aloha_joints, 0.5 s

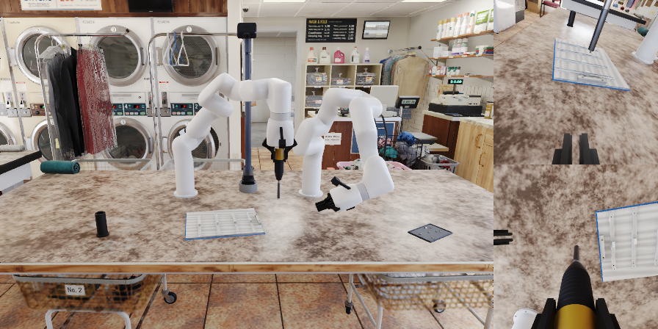R joints 75 41 -56 58 38 102 32, 452 121 309, -14 1 -99, 0 -100 -1, 36. L joints -37 26 13 123 51 80 -133, 462 298 103, -7 -92 -39, -96 -4 27, 6. Camera 1715 -6 627, -96 0 -27, 0 100 0
[-0.640, 0.449, 0.234, 2.154, 0.885, 1.403, -2.317, 0.07, 1.316, 0.724, -0.973, 1.005, 0.668, 1.773, 0.554, 0.40]

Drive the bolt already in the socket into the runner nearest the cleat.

[-0.638, 0.579, 0.357, 2.225, 1.098, 1.429, -2.644, 0.09, 1.314, 0.724, -0.973, 1.001, 0.668, 1.775, 0.555, 0.01]
